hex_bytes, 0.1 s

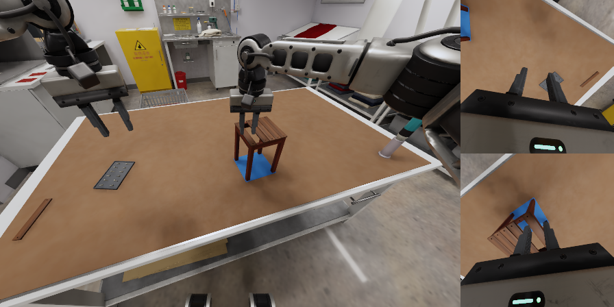R 55 284 400, 0 100 0, -100 1 -3, 25. L -266 206 300, 0 100 0, -88 0 -47, 40. Base. Head 0 44. Camera 527, 0 70 72, 100 0 0

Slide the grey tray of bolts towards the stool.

800800800800800800C5F7D18218338008007C78C0800800800800800
